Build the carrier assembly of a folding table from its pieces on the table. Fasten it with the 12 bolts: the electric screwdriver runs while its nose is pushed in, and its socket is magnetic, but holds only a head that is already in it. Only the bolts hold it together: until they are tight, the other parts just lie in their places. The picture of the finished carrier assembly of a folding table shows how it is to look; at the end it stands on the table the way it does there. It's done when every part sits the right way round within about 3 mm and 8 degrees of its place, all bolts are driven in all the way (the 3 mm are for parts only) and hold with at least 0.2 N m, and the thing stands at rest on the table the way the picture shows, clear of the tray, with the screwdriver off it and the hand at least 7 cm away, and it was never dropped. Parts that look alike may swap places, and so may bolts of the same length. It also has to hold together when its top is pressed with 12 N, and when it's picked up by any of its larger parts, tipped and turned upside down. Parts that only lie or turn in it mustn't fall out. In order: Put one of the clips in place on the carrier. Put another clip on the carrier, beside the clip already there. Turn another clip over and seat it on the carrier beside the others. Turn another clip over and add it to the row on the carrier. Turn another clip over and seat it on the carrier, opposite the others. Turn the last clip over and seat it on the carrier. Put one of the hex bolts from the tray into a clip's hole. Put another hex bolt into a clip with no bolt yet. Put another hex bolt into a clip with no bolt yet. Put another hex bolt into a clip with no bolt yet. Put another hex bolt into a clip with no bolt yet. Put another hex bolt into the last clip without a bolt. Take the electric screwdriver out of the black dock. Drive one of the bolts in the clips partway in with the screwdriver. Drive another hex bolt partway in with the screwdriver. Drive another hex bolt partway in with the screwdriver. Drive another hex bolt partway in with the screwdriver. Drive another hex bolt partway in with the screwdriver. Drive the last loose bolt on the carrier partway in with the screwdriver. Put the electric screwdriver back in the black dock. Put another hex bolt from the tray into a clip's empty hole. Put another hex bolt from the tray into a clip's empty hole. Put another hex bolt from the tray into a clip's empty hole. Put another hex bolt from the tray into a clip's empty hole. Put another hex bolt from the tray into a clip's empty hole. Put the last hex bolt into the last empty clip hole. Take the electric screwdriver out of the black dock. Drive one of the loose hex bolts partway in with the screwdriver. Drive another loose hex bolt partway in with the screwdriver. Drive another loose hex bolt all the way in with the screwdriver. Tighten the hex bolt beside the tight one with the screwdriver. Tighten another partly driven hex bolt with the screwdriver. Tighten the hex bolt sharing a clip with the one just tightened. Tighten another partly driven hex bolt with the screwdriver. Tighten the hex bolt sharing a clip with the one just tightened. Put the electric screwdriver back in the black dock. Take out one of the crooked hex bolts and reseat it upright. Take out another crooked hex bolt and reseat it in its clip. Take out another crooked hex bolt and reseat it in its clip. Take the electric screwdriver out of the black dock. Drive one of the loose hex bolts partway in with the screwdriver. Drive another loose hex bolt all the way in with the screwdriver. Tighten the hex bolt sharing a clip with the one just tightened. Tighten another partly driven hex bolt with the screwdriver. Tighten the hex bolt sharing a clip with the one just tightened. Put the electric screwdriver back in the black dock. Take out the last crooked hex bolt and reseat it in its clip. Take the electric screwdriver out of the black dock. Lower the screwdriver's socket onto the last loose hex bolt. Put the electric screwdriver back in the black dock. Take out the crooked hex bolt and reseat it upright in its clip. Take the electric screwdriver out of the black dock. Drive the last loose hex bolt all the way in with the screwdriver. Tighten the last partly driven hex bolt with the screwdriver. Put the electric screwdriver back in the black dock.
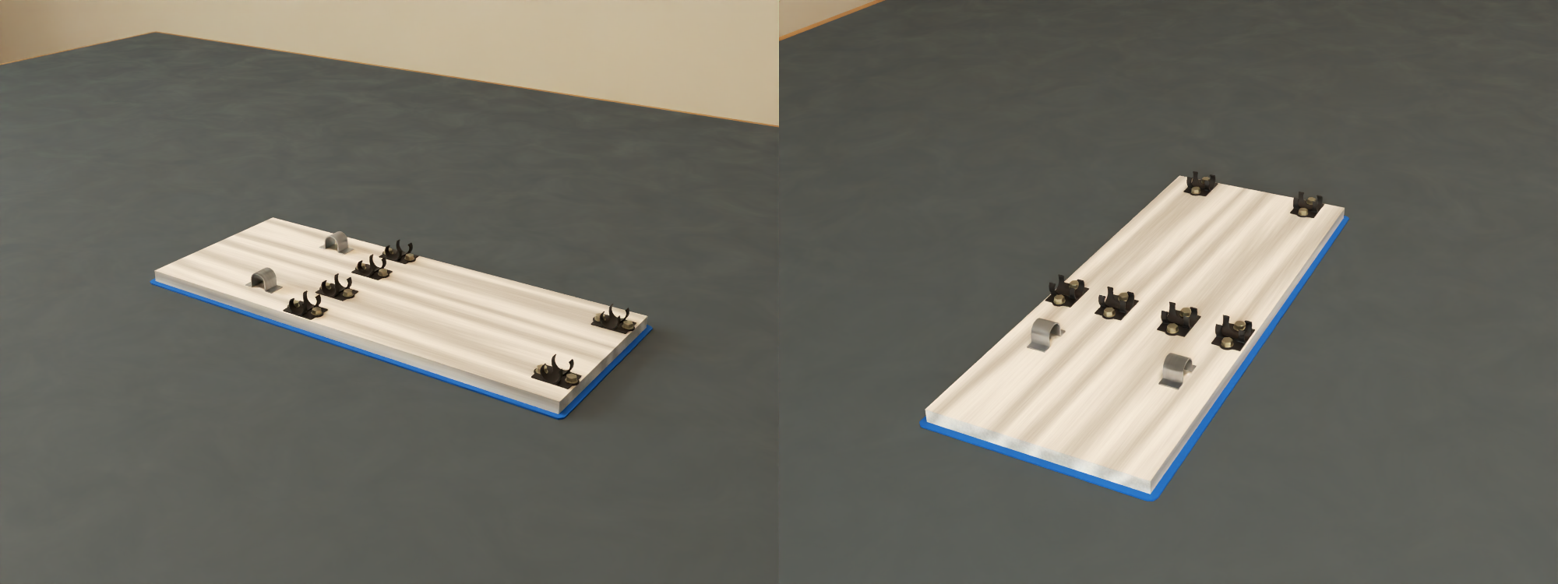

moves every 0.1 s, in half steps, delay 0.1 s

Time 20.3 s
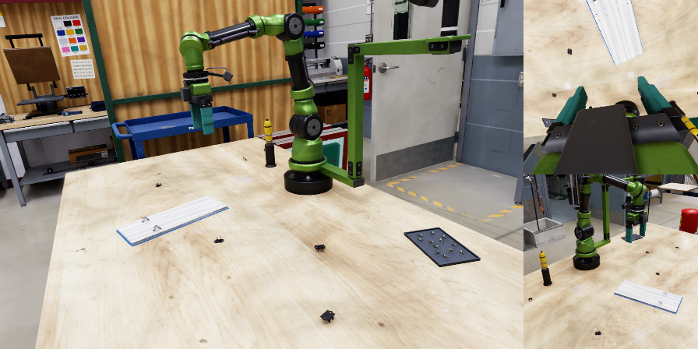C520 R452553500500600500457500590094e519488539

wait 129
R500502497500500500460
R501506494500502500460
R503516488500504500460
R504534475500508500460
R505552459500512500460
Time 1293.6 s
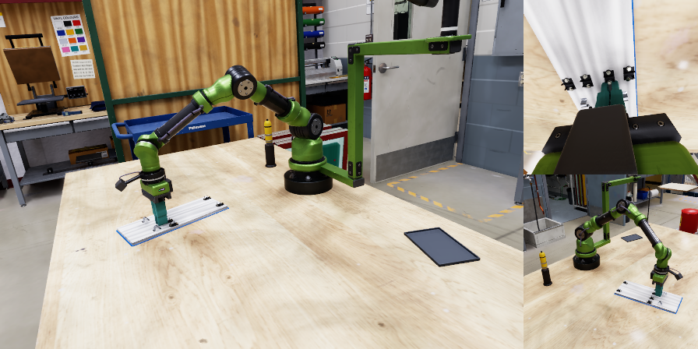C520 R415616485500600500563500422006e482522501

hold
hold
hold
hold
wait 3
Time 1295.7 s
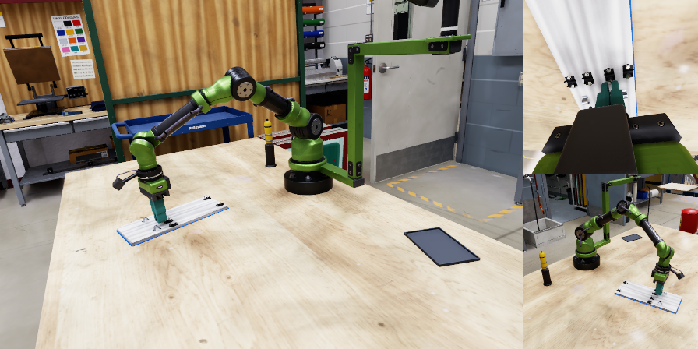C520 R415614485503600503563500422006e481523501

hold
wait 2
Re503506490
hold
hold
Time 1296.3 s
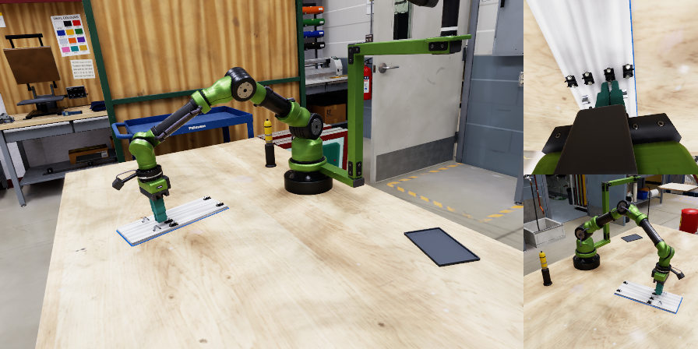C520 R415614485504600504563500422006e482524499

hold
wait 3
R502496499
R504494495
R509492489498500501500
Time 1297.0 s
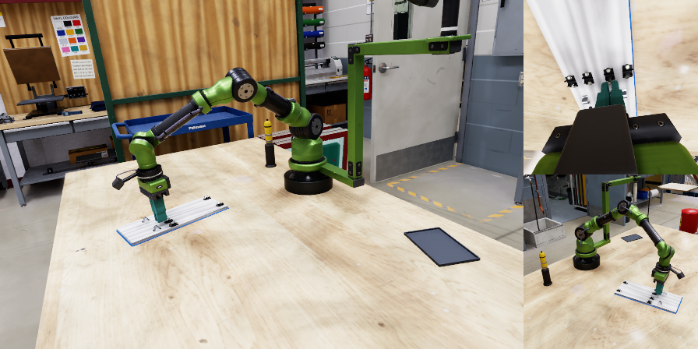C520 R415613485504600503563500422006e482523499

R518490477497500502500
R529490464496498505500
R527492468496498505500
R518494480
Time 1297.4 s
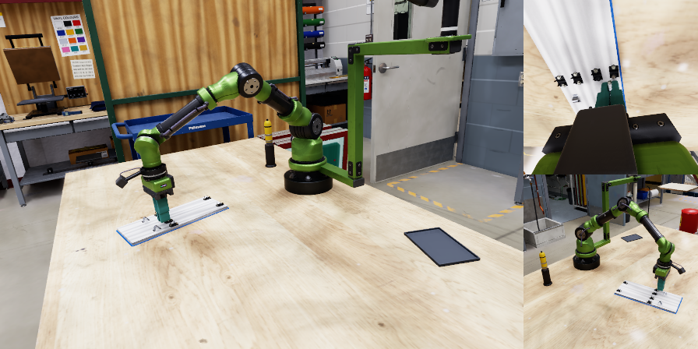C520 R420611479501600501564500423006e487520498

R507496490498500501500
hold
hold
hold
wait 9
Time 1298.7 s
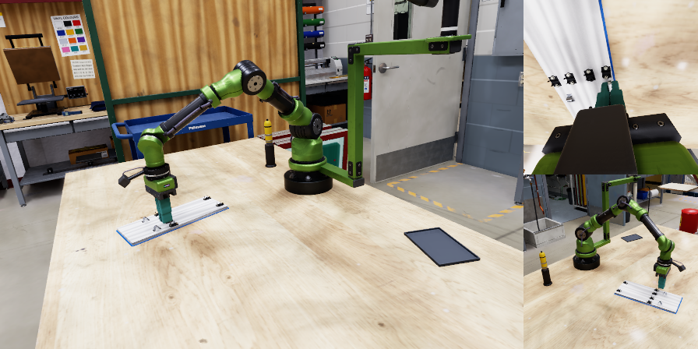C520 R421611478500600500564500423006e488519497

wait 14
R500498500
R500492500
R502482499
R503470498500498500500
R510466493500492500500
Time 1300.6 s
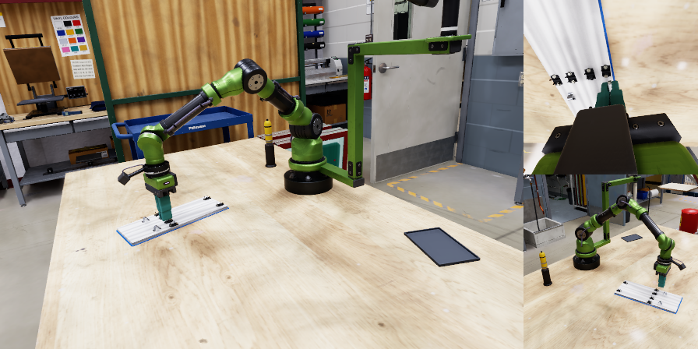C520 R421607478500600500564500423006e489517498

R525476480500480500500
R546490464500464500500
R567498449498446501500
R586504438498434501500
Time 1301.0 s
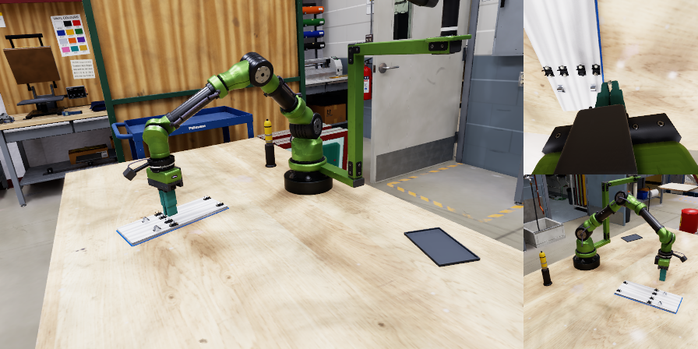C520 R430604470499600500582500442006e495512498

R594508435498428501500
R596508435497428500500
R597506440494430499500
R597506442494432499500
